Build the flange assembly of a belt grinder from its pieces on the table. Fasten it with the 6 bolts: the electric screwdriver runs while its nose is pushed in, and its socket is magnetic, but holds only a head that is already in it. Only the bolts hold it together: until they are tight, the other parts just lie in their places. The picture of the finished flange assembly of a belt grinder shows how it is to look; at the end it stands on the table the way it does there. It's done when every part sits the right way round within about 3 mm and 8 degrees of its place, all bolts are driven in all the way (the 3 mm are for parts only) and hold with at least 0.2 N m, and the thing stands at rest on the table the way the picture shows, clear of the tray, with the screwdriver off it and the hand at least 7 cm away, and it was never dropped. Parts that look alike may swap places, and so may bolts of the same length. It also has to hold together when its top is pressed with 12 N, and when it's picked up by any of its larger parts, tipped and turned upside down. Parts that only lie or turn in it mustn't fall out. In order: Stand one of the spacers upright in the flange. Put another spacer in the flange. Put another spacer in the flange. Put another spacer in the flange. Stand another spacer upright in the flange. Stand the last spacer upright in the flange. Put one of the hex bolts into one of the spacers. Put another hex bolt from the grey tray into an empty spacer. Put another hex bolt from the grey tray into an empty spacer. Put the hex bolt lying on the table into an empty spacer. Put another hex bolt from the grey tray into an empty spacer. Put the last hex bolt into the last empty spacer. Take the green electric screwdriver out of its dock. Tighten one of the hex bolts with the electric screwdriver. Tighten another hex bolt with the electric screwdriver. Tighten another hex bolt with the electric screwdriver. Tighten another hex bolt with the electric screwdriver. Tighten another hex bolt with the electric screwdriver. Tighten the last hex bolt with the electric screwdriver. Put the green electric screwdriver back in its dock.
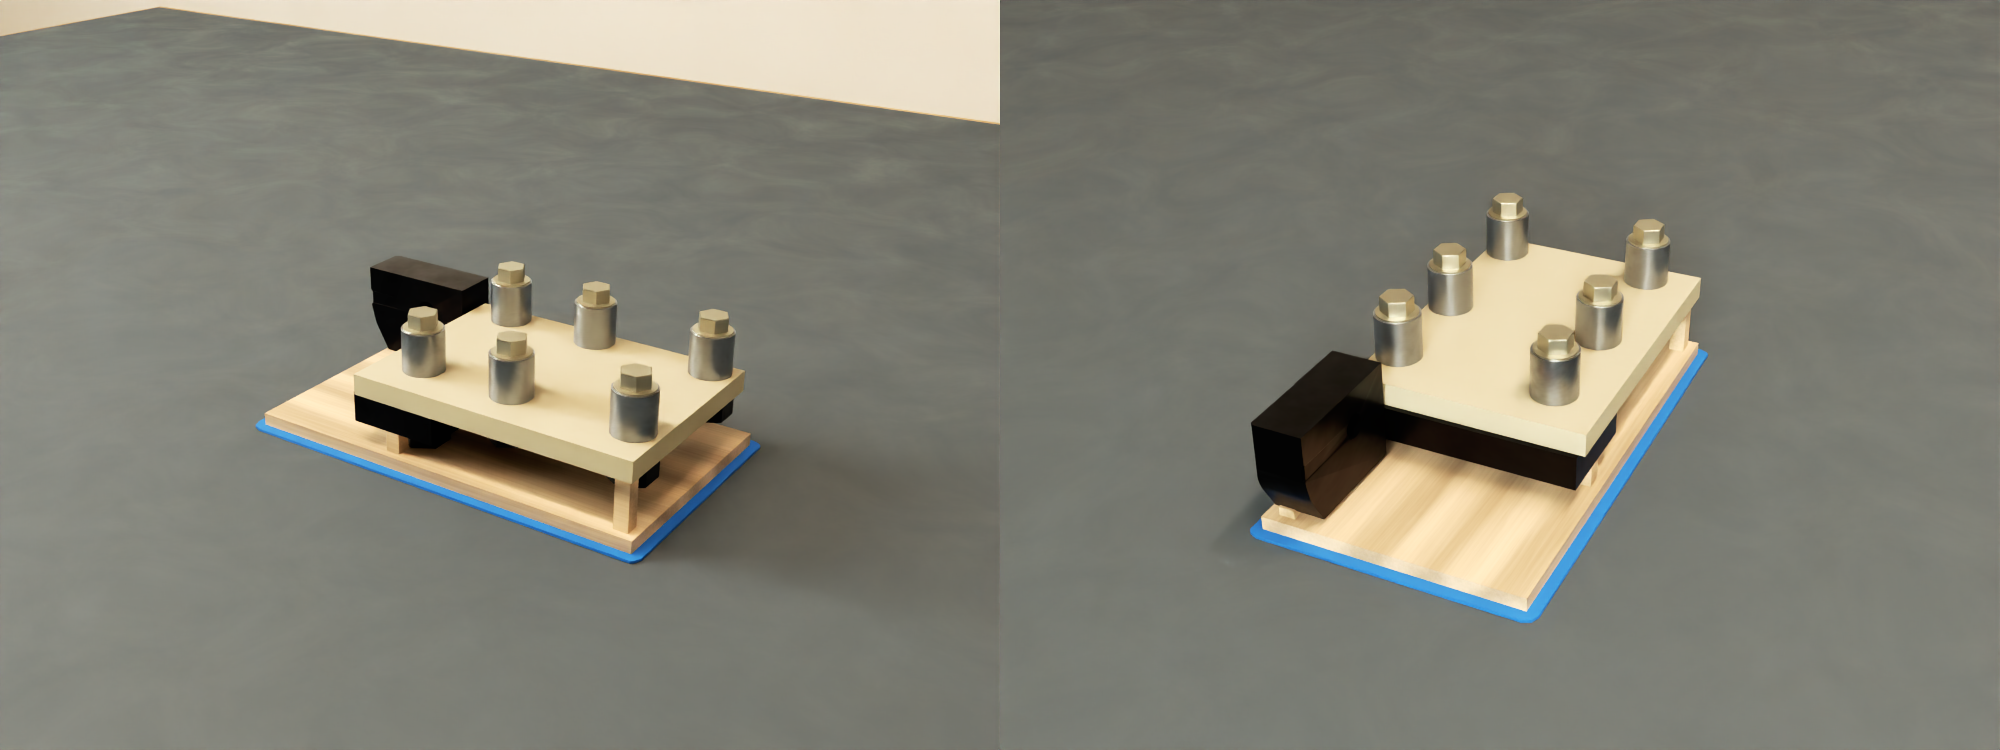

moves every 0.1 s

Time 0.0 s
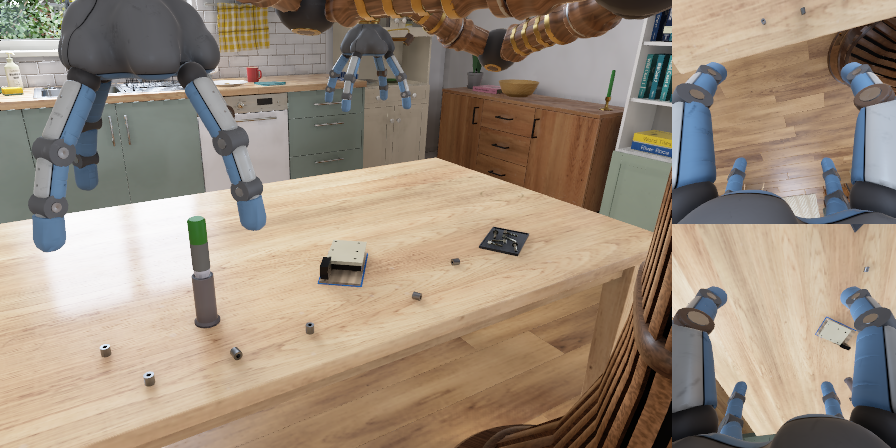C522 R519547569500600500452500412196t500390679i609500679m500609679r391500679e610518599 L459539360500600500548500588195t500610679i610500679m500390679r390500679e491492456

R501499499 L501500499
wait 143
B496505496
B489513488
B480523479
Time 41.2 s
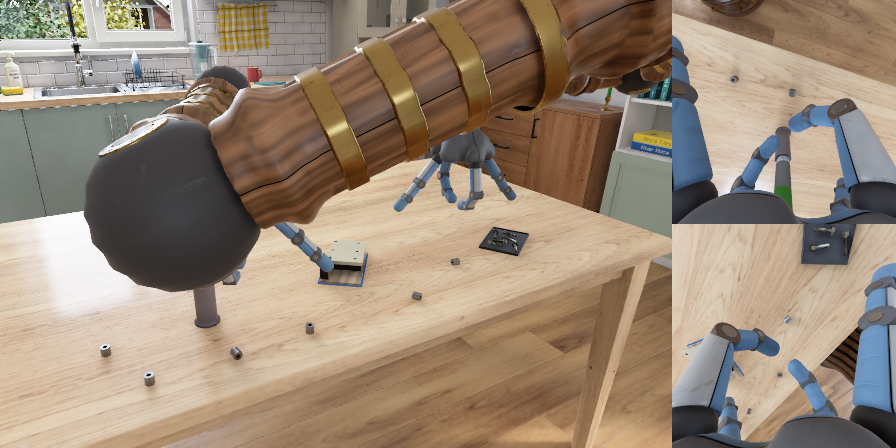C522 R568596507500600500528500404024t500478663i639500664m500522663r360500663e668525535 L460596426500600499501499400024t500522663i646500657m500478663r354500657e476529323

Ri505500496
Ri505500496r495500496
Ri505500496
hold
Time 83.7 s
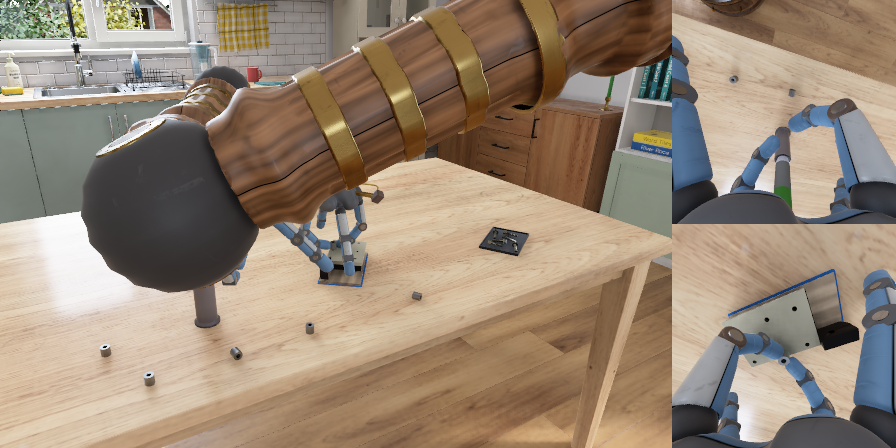C522 R499623508500600500404500474012t500485663i632500668m500516663r368500669e594508517 L460596425500600500501500400024t500522663i646500657m500478663r354500657e476529322

Rt500501499m500498499
R501500501t500501500m500499500
Rt500499500m500501500
R502499500t500498500m500502500
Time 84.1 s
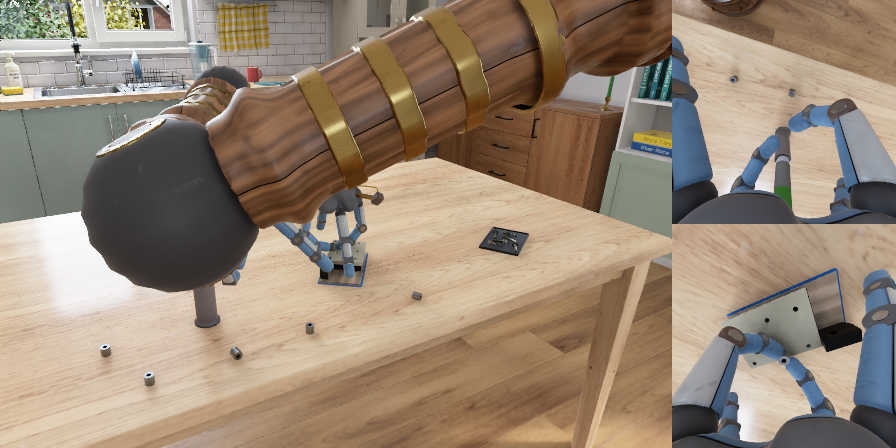C522 R499624508500600500404500474014t500484664i632500668m500517663r368500669e594509517 L460596425500600500501500400024t500522663i646500657m500478663r354500657e476529322

Rt500497499m500503499
Rt500495500i502500499m500504500r498500499
Rt500495500i507500495r493500495
Ri510500492r490500492
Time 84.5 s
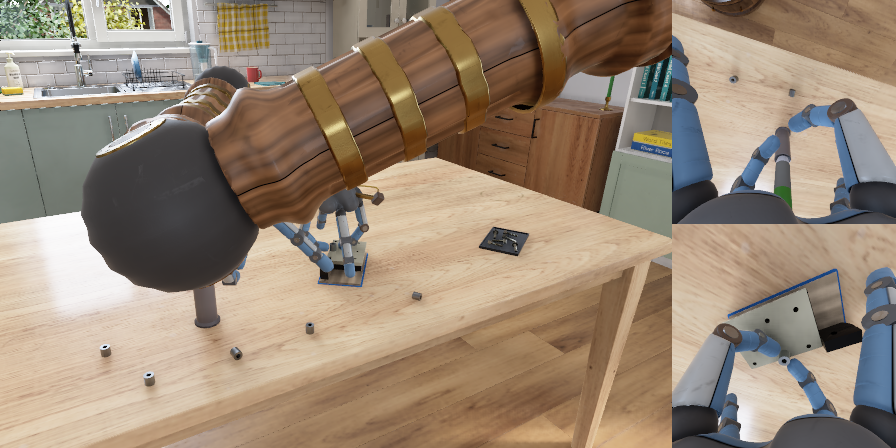C522 R499624508500600500404500474023t500479663i636500666m500521663r365500666e594509517 L460596425500600500501500400024t500522663i646500657m500478663r354500657e476529322

Ri510500492m500501500r490500492
Ri508500494r492500493
Ri505500496r495500496
hold
Rr498500499
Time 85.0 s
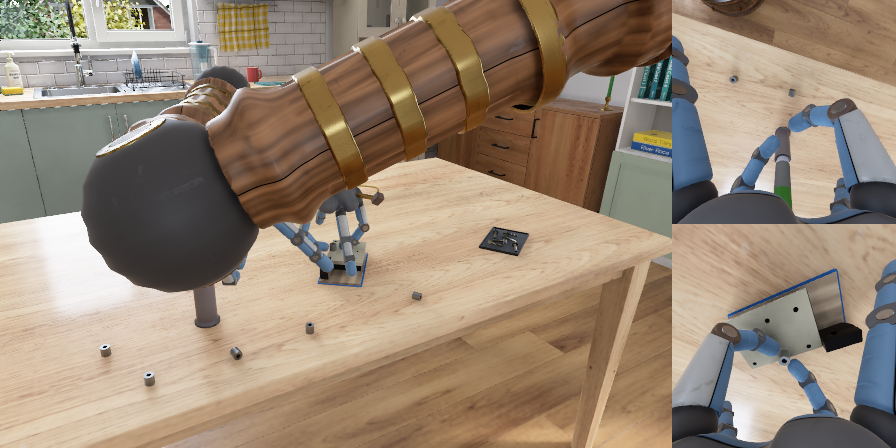C522 R499624508500600500404500474024t500478663i645500659m500521663r355500658e594509517 L460596425500600500501500400024t500522663i646500657m500478663r354500657e476529322

Ri501500499
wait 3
Ri502500498r498500498
hold
hold
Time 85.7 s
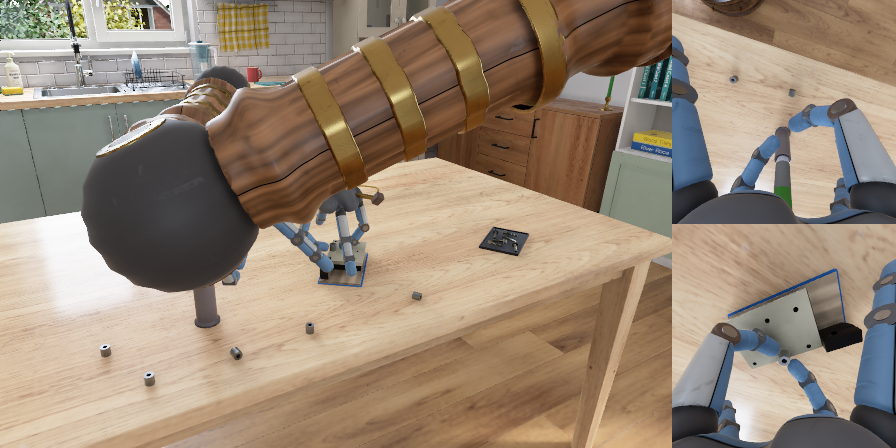C522 R499624508500600500404500474024t500478663i644500659m500521663r356500660e594509517 L460596425500600500501500400024t500522663i646500657m500478663r354500657e476529322

hold
Rr497500497
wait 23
R501496500 L504499497
R501488500 L509498493500501500500
R504482501 L514499487
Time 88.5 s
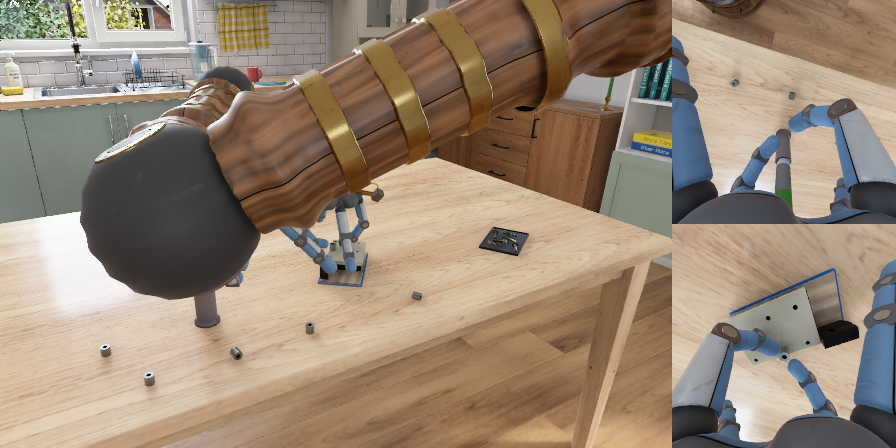C522 R499621508499600500404499474024t500478663i644500659m500522663r356500660e594508517 L462596423500600500500500400024t500522663i646500657m500478663r354500657e477529321

R511481503 L520501482
R521485506500499500500e514488513 L526505485
R532489511 L530511497500501499500
R542492515499499500500 L532517509500502500500
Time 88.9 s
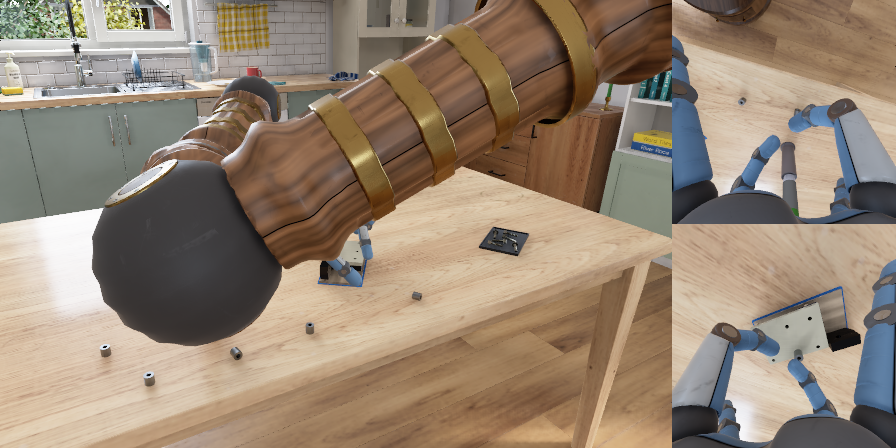C522 R509615512499600501404499473024t500478663i644500659m500522663r356500660e602502524 L473600419500600500499500400024t500522663i646500657m500478663r354500657e481533315

R549494518499498499500e540491524 L534524518500503500500
R552493518 L535527521500503500500e502516523
R553492516500498499500 L536528521500503500500
R552491516500498500500 L534526518500503500500
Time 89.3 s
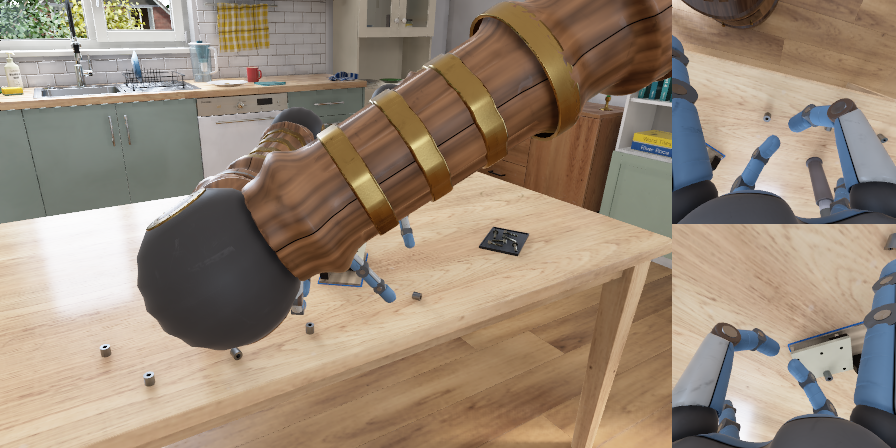C522 R531612519499600501405499470024t500478663i644500659m500522663r356500660e622496535 L488612429500600500495500400024t500522663i646500657m500478663r354500657e482540323

R552492516499498499500e544490515 L531524516500503500500
R552491517499498499500 L523520514
R551492517499498499500e544487510 L512515511500501500500
R551491517 L499509510
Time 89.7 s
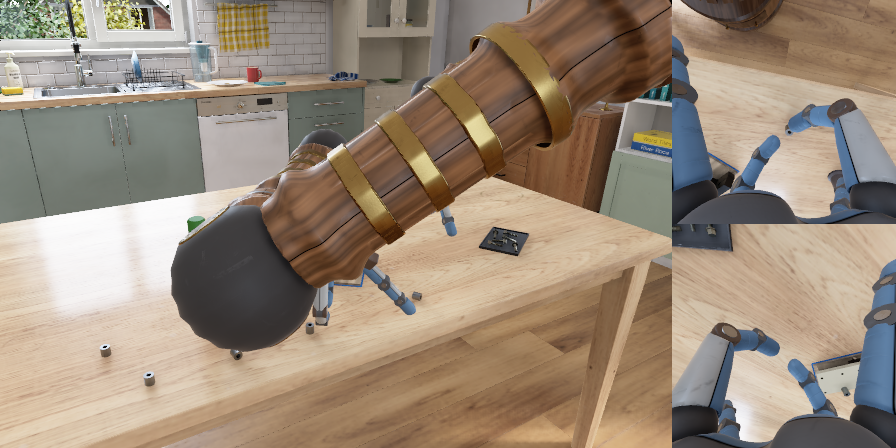C522 R553608527499600500406499467024t500478663i644500659m500522663r356500660e643490541 L496620435500600499492499400024t500522663i646500657m500478663r354500657e485546331

R550491516500499499500 L486504508501501500500
R551491517500498499500e544487503 L480501506
R551491517499498499500 L481499503
R552491517499498500500e545486499 L488499501
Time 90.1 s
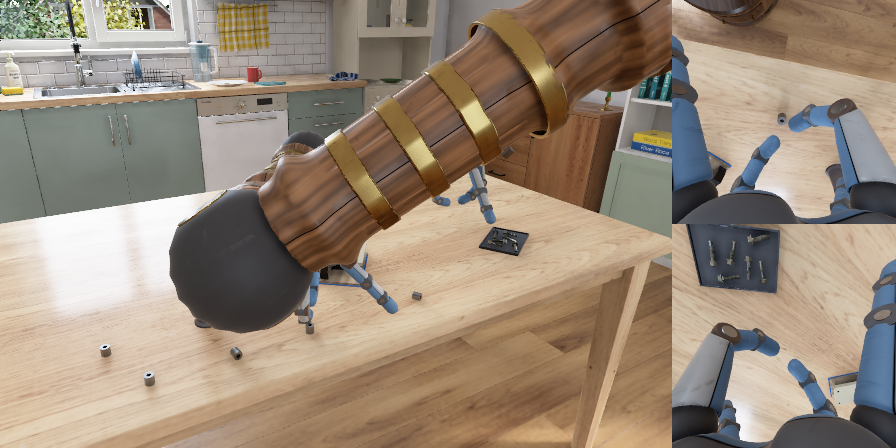C522 R575605535499600500407499464024t500478663i644500659m500522663r356500660e664484543 L488621437500600500491500400024t500522663i646500657m500478663r354500657e484544333

R553491517500498500500 L495500500
R550490516
R543492514500499499500e534488494
R534494510 Le498500503
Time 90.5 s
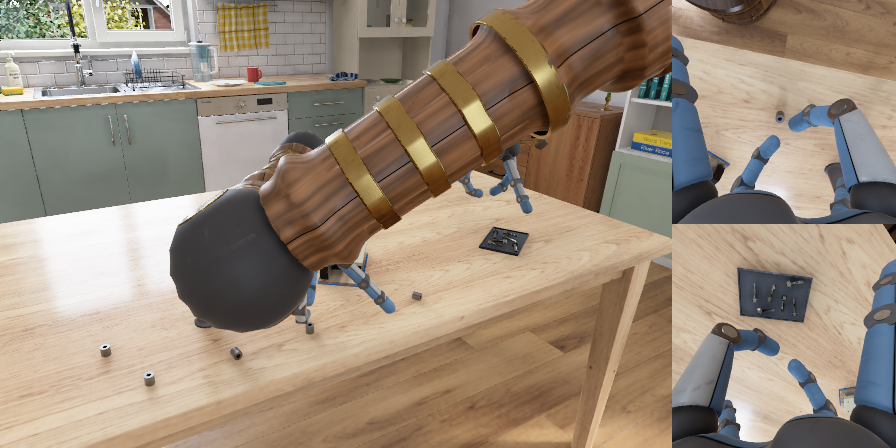C522 R596601542499600500407499462024t500478663i644500659m500522663r356500660e685478541 L487620437500600500491500400024t500522663i646500657m500478663r354500657e484544333

R523496508500499499500
R513499504e507498498
hold
R501499499
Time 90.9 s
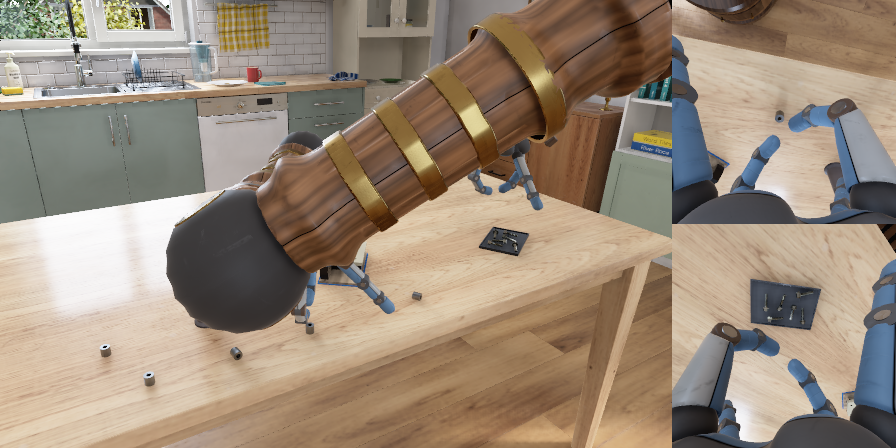C522 R600601544500600500408500461024t500478663i644500659m500522663r356500660e690476539 L487621437500600500491500400024t500522663i646500657m500478663r354500657e483544333

hold
R501499499
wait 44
L501500499
L502505500
L503510500
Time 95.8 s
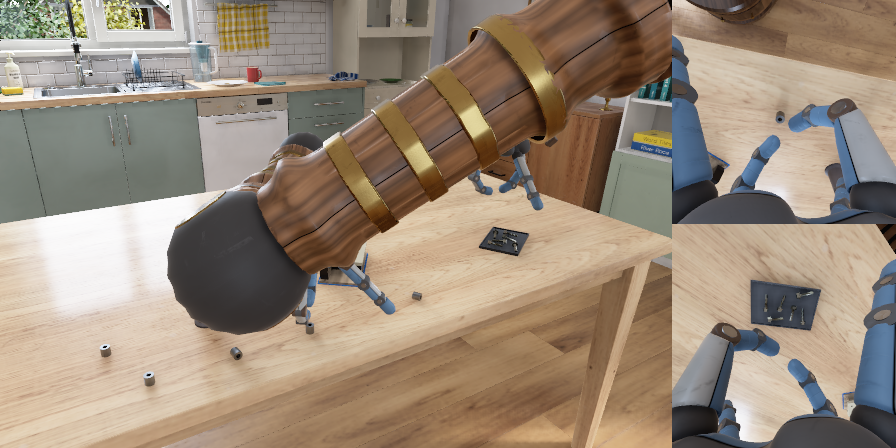C522 R601601544500600500408500462024t500478663i644500659m500522663r356500660e690476539 L488622437500600500491500400024t500522663i646500657m500478663r354500657e483545333

L503513500
L503515501500499500500
L503515500
L502513500500500500500
